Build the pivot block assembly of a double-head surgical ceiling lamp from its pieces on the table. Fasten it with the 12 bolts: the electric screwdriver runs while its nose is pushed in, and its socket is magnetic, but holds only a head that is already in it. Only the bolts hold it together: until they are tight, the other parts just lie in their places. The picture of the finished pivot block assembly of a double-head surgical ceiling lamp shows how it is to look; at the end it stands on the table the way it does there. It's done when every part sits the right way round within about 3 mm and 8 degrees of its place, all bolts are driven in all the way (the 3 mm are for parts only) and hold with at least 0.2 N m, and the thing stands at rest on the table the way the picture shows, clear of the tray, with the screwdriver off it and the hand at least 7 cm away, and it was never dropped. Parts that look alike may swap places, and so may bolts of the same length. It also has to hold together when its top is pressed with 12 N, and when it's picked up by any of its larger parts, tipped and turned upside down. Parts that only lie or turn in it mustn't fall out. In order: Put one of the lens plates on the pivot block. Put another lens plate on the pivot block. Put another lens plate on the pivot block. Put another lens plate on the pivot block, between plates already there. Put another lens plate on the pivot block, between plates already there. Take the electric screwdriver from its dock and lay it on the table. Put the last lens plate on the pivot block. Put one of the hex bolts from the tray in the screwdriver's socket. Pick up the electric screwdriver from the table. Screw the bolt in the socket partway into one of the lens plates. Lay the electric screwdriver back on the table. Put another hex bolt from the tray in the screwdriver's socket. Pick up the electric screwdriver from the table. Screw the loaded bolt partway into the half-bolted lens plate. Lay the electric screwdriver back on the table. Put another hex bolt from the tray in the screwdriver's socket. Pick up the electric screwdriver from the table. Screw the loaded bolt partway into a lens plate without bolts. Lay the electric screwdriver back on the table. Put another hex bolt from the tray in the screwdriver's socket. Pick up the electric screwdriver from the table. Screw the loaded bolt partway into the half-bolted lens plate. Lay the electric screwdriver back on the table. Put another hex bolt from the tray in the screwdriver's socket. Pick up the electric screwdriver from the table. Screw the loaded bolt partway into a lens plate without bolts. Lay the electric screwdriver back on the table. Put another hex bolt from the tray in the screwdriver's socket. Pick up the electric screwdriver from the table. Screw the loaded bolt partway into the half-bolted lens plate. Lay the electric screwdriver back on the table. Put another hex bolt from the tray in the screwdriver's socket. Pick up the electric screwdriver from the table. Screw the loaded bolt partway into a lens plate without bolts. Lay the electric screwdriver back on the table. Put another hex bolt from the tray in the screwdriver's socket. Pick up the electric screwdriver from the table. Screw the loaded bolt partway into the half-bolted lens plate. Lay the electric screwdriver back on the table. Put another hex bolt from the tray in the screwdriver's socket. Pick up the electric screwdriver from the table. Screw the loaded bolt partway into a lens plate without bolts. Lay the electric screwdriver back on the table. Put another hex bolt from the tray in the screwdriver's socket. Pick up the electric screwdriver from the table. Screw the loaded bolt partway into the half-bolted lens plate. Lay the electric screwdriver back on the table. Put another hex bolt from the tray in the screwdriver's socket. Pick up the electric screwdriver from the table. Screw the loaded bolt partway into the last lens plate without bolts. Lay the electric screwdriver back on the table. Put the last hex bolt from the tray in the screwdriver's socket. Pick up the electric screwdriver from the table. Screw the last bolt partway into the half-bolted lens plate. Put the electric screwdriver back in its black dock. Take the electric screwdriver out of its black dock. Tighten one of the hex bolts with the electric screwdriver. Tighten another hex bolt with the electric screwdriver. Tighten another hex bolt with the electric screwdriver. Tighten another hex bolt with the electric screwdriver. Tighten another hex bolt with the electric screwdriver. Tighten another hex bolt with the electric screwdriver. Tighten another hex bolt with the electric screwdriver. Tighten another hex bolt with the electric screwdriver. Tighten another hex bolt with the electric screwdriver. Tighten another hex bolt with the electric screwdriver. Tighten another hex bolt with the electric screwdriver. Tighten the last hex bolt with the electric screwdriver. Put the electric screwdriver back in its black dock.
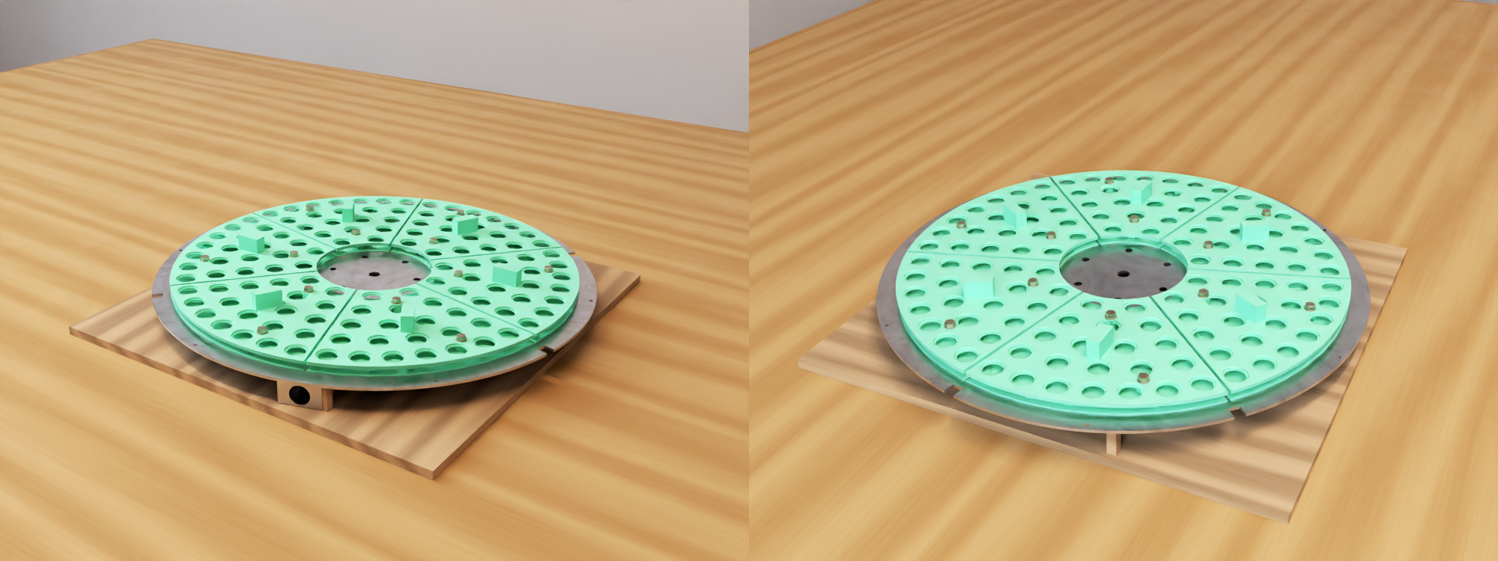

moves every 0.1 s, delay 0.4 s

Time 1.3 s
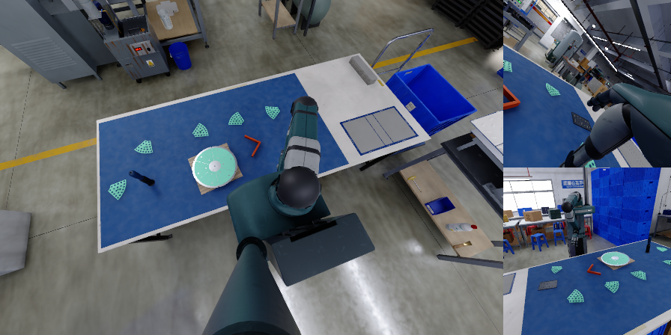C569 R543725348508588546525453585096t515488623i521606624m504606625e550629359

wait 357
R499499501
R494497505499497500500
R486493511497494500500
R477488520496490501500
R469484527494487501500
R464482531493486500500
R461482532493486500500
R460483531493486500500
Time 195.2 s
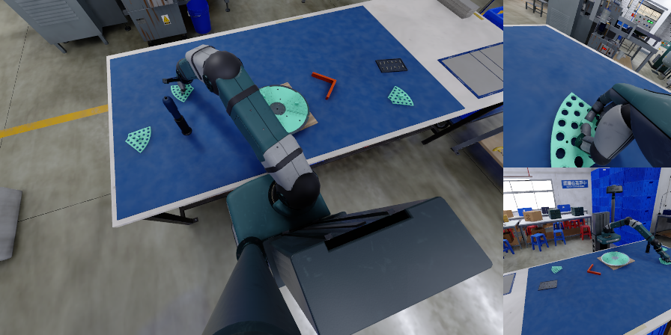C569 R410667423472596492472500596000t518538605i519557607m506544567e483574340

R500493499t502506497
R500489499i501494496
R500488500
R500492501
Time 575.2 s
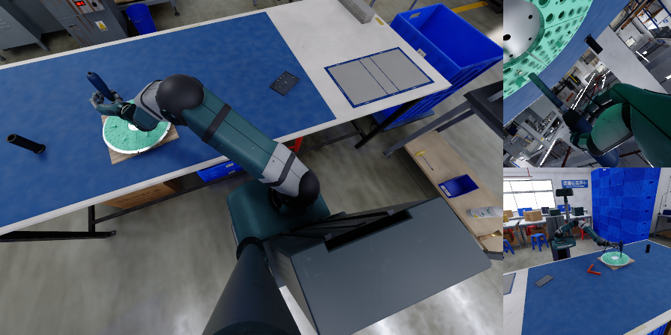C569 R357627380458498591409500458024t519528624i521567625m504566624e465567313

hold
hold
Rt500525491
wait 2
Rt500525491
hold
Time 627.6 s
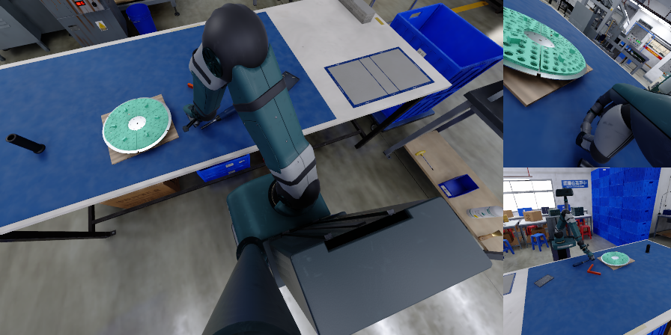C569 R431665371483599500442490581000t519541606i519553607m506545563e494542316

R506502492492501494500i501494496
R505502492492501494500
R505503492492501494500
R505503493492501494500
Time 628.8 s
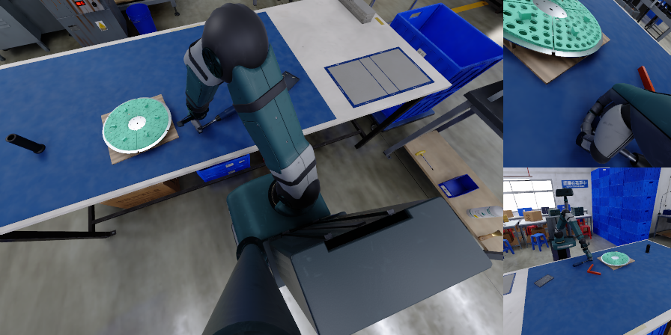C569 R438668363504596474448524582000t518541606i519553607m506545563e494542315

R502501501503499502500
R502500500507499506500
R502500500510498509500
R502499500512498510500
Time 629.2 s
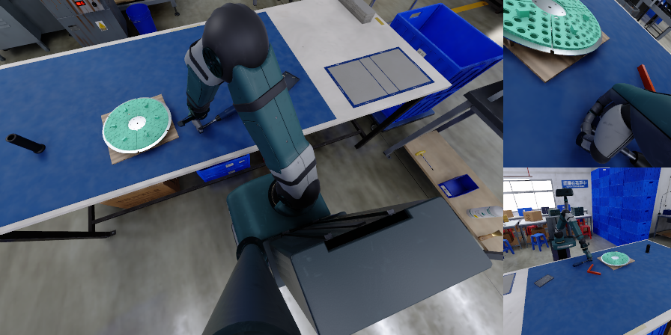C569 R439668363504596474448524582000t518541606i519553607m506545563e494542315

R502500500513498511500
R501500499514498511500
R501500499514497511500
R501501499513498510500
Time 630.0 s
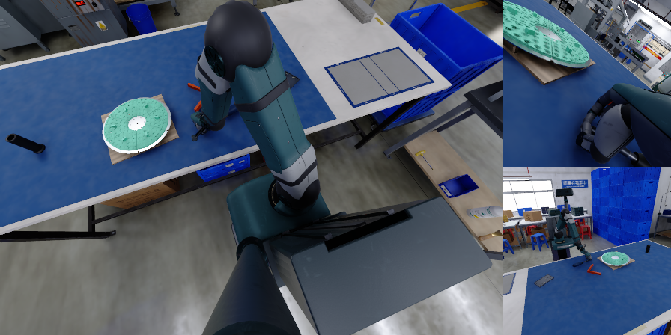C569 R439668364481598504442485580000t518541606i519553607m506545563e495541314

R501500500498501499500
R501500500497501498500
R500500500
R498500499499500499500
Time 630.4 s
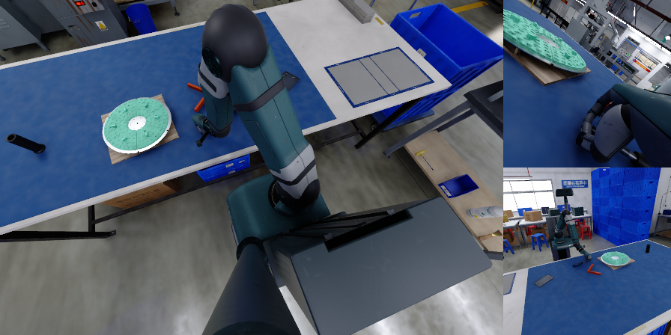C569 R439668364475596512442475578000t518541606i519553607m506545563e493543316

R497500498
R497500498
R497500498500500501500
R497500498
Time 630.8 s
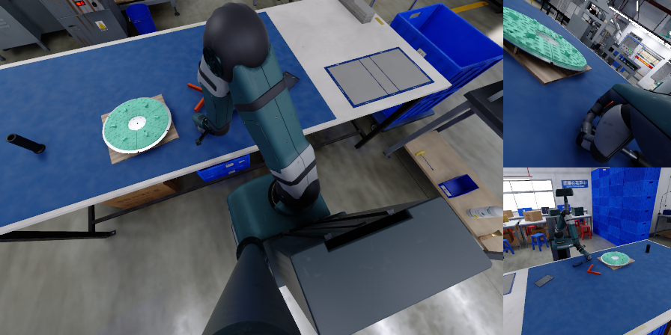C569 R439668364477597509443479579000t518541606i519553607m506545563e494542316

R497500499
hold
hold
hold
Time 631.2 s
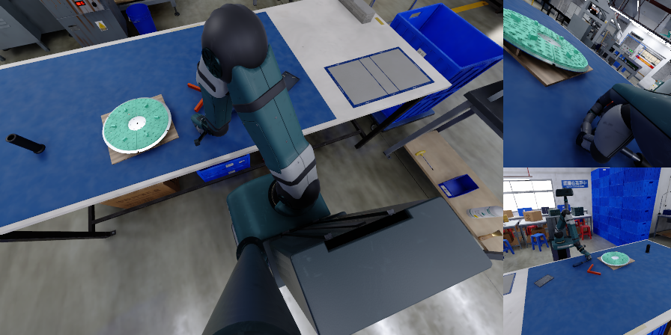C569 R438668363476597508442479579000t518541606i519553607m506545563e493542315

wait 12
R504499497
R509498494
R510498496
R506500500500500499500
R502500504500500499500
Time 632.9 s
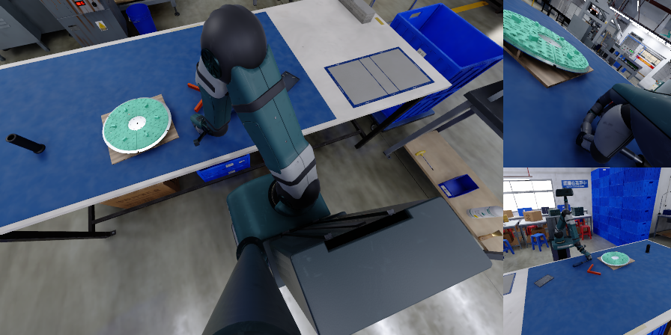C569 R437668363476597508442479579000t518541606i519553607m506545563e493542315

R499500504
R497500502
R496500500
R495500501
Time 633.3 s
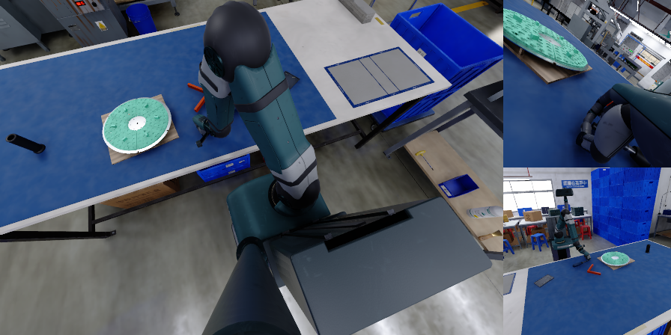C569 R441668362477597508442479579000t518541606i519553607m506545563e494541314

R494499504
R495499504
R497499502
hold
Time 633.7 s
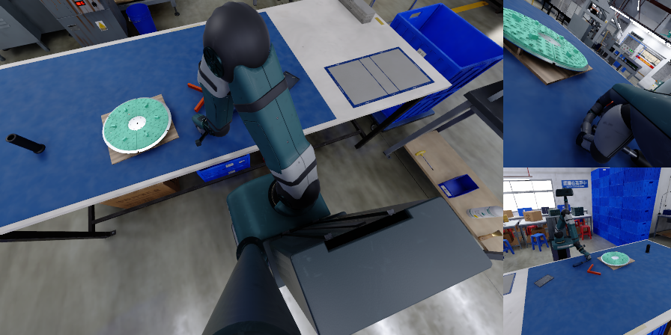C569 R439668363477597508442479579000t518541606i519553607m506545563e494541315

R500500500500500500500
hold
hold
hold
hold
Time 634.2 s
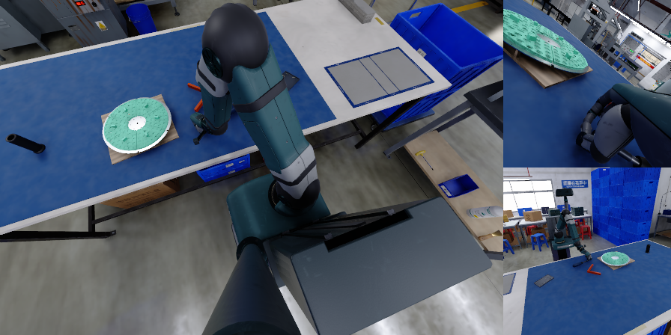C569 R438668364477597508442479579000t518541606i519553607m506545563e494542315

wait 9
R501500500501500501500
R503500499503500502500
R504500499504500503500
R504500500
R503501501
hold
R501501502499500499500
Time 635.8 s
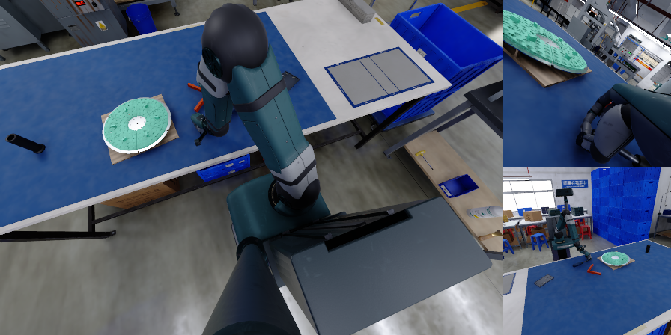C569 R438668364475596511442476578000t518541606i519553607m506545563e493542315

R500500502495501496500
R500500501490502492500
R500499500487502490500
R500499501487502489500
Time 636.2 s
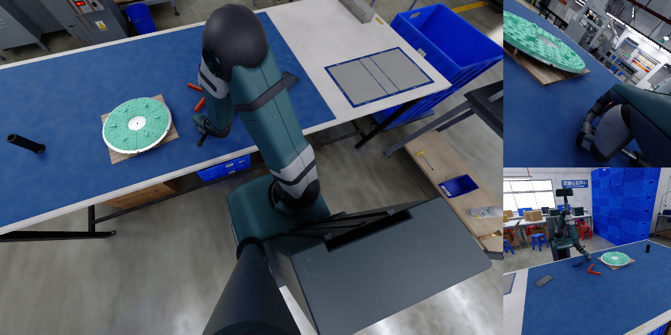C569 R439668364474596512443475578000t518541606i519553607m506545563e493542316

R500500502487502489500
R500500501487503489500
R500499501487503489500
R500499501489502491500
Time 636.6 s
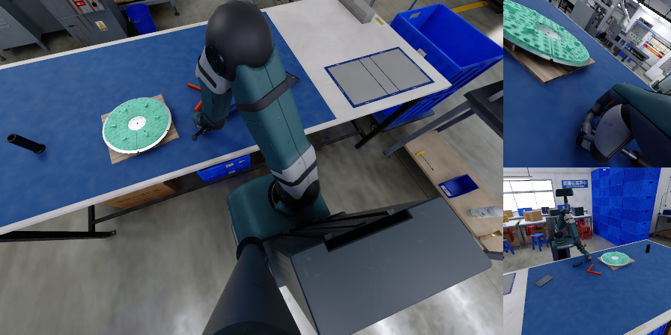C569 R439668364485599498443493582000t518541606i519553607m506545563e495541314

R500500501492501493500
R501500501496501496500
R501499501500500500500
R501499501502500502500
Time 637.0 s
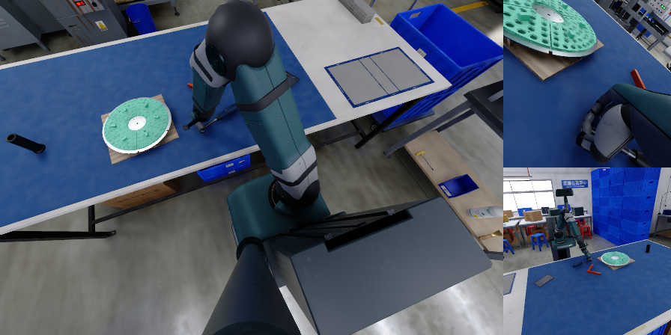C569 R440668364500598480447517583000t518541606i519553607m506545563e495541315

R501499500502500502500
R500500500502500502500
R499500499
R498500498
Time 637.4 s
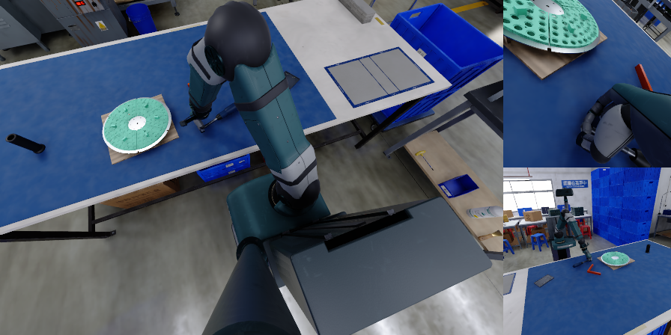C569 R440668364503597476448522583000t518541606i519553607m506545563e495541315

R497500498
R497500498500499500500
R497500498
hold
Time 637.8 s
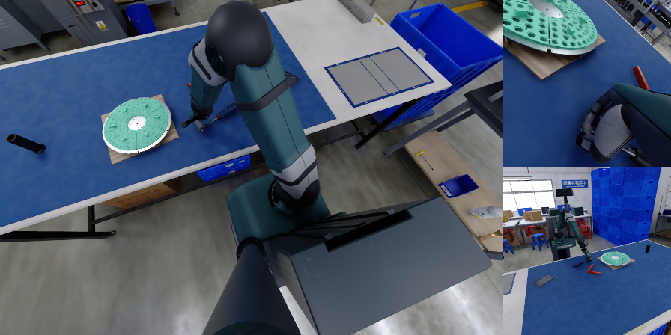C569 R440668364501597478448520583000t518541606i519553607m506545563e495541315

R499500499
hold
hold
hold
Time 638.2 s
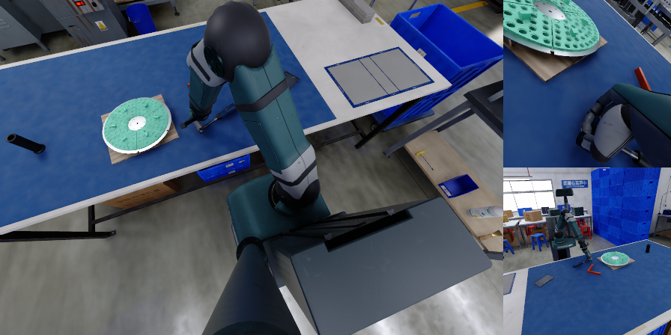C569 R439668363501597478447520582000t518541606i519553607m506545563e494541315

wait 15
R500499500502500502500
R501499500505499505500
R501499500508499507500
R501500500510498508500
R502500500511498509500
R502500500512498509500
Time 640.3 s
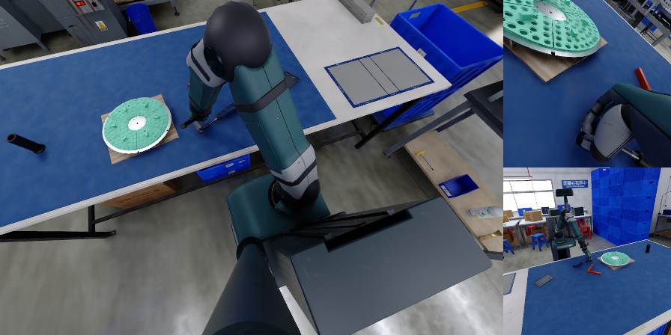C569 R439668363500598479447518583000t518541606i519553607m506545563e494541314

R502500500512498509500
R502500500511498509500
R501500500510499508500
R501500500508499507500
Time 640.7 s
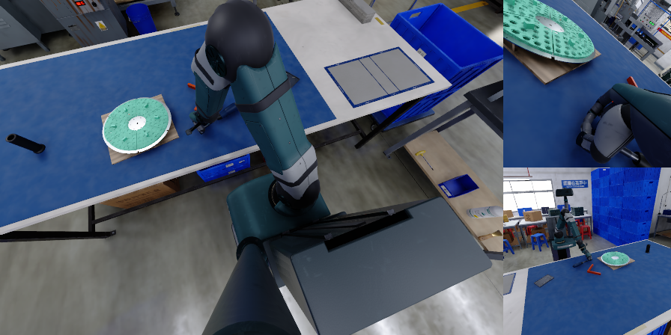C569 R439668363490599492443501582000t518541606i519553607m506545563e495540314

R501500500505499504500
R502500500503500502500
R502501501
hold
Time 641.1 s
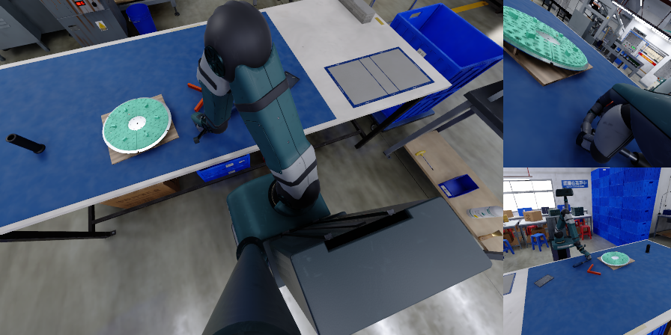C569 R439667364478597508442480579000t518541606i519553607m506545563e494541315

R501501501
hold
R501500501497501498500
R501500502493501495500
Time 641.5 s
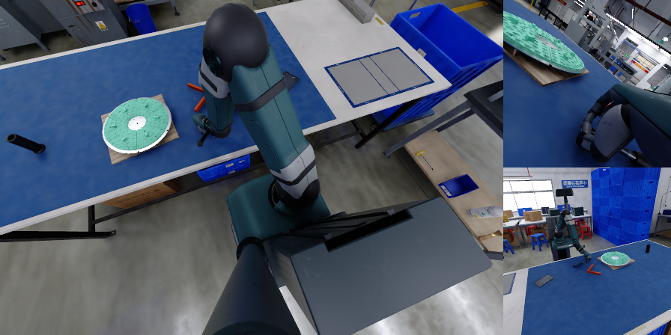C569 R439668364474596513443474578000t518541606i519553607m506545563e494542316

R501500502490502492500
R501499501487502490500
R500499501486502489500
R500499501486502489500
